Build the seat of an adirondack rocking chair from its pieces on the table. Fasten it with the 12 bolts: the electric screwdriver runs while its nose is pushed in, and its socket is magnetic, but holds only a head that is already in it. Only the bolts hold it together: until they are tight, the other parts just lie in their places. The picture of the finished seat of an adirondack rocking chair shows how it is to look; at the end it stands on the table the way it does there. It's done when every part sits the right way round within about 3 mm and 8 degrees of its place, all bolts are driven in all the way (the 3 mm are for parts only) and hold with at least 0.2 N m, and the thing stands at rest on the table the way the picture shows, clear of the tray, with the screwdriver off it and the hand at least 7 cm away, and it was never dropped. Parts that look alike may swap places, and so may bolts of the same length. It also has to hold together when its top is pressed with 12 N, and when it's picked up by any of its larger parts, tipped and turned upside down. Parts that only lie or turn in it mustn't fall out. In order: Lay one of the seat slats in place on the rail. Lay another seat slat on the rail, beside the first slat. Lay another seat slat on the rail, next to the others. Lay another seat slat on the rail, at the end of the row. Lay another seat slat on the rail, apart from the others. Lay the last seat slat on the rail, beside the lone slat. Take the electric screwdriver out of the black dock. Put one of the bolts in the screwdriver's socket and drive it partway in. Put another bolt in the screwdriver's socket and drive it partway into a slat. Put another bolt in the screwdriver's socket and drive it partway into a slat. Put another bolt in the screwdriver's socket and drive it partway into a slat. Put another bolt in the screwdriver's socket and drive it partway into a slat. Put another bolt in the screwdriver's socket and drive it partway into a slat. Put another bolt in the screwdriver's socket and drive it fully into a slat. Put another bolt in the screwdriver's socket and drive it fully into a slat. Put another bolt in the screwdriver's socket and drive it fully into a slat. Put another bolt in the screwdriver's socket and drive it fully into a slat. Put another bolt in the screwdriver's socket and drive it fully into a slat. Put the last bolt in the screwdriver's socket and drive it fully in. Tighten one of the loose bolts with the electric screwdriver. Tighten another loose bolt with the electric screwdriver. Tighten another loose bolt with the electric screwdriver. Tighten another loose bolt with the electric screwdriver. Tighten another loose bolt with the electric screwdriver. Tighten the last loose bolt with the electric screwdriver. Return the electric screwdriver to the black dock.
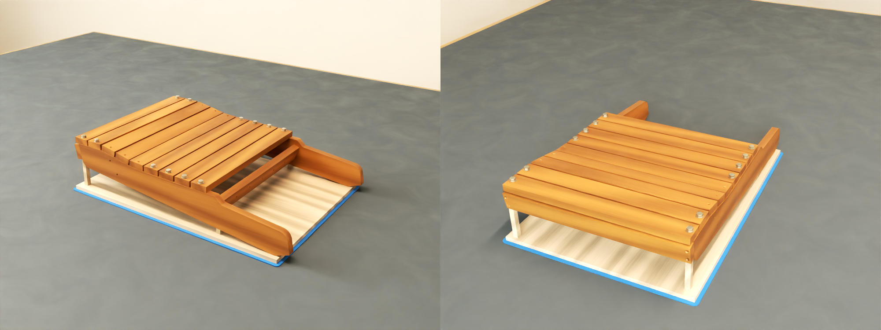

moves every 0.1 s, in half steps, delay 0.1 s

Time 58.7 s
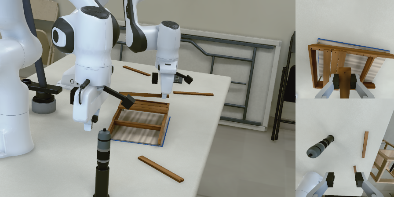C520 R472620524501600501482501402040e400522608 L527654688501600501500501400019e473533767

R456558430 L501502474498520500500
R462568432 L501502484498512500500
R467574434 L501500490500506500500
R467576436500500500500 L500502494500504500500
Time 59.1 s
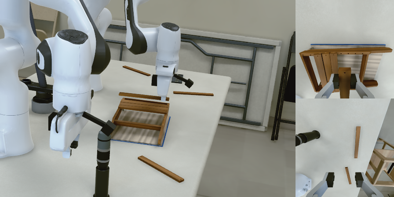C520 R462633508501600501483501401040e410524601 L527655683501600501486501401019e476536764

R467578438
R467578438498498500500
R471578437 L500498500
R471578437
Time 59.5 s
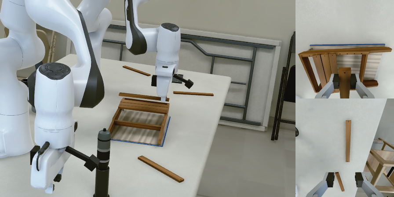C520 R455650495500600501485501401040e423532589 L527655683501600501485501401019e476536764

R471578435
R473574439
R477564447
R482550459498498498500
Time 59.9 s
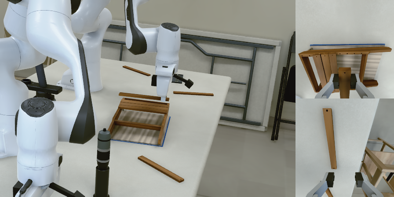C520 R448666481500600501485501401040e431544575 L527655683501600501485501401019e476536764

R487534475
R493518486
hold
R502502500
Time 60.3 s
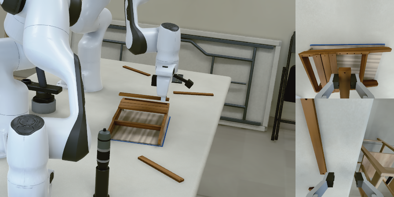C520 R446672476500600501486501401040e433550569 L527655683501600501485501401019e476536764

hold
hold
hold
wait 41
L500506500
